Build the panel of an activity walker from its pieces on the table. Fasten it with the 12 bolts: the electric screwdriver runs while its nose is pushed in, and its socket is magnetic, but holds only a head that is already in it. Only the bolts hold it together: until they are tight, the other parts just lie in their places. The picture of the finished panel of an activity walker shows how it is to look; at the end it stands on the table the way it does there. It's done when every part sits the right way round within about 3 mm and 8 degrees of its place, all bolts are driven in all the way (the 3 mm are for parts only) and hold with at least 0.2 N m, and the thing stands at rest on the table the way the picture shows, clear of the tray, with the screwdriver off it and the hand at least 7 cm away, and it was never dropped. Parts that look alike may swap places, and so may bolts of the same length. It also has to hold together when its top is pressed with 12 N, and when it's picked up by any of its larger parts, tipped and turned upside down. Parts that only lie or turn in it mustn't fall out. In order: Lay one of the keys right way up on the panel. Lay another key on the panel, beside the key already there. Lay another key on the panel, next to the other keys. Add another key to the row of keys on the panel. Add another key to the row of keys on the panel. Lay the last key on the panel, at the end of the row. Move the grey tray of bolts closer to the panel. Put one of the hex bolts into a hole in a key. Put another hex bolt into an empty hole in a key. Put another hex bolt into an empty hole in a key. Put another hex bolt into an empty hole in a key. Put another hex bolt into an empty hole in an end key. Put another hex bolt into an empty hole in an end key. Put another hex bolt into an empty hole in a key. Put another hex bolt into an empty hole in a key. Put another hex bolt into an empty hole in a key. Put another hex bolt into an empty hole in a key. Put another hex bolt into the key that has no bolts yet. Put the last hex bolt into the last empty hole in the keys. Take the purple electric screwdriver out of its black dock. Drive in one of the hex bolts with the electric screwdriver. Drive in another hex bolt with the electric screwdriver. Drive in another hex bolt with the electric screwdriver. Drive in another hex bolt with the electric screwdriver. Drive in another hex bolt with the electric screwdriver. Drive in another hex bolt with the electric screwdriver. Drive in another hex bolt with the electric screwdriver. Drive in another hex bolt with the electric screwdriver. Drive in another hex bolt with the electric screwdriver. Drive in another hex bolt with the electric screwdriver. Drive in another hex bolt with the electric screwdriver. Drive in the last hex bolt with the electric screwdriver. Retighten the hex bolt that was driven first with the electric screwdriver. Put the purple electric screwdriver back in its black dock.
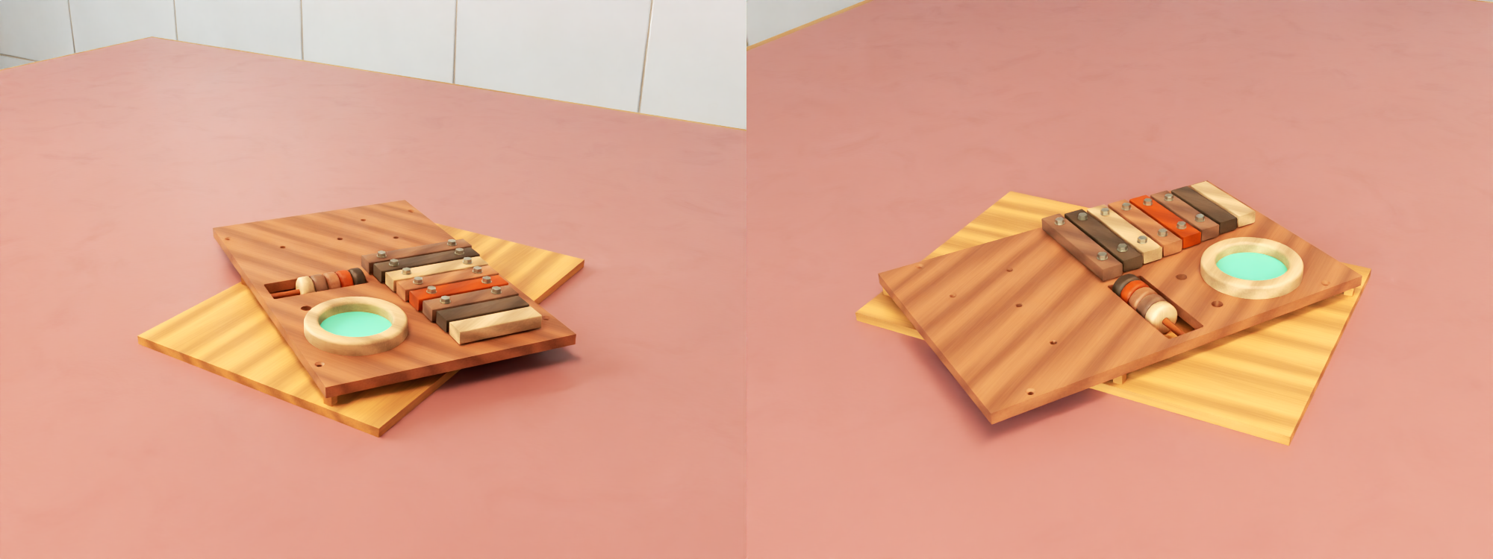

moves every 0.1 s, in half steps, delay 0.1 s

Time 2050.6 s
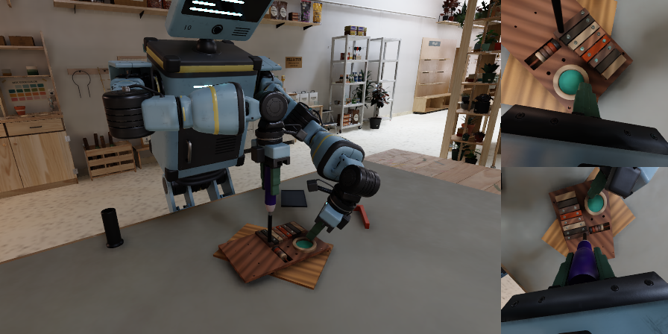C518 R510571419500600500547500411034e435515402 L537607421453585525547500588000e539536476

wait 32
R500500500
R500496500
R500494500
R496492501
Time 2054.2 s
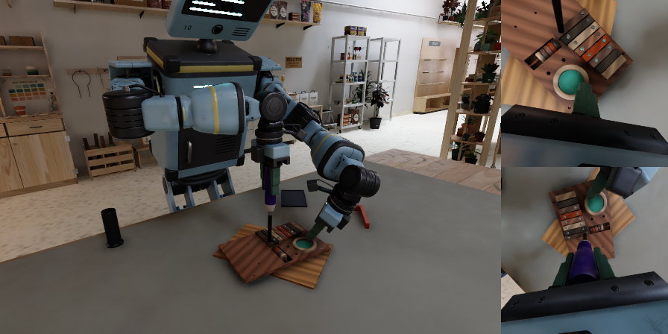C518 R510571419500600500547500412034e435515402 L537607421453585525547500588000e539536476

R494490505
R491490507
R492490506
R494492505
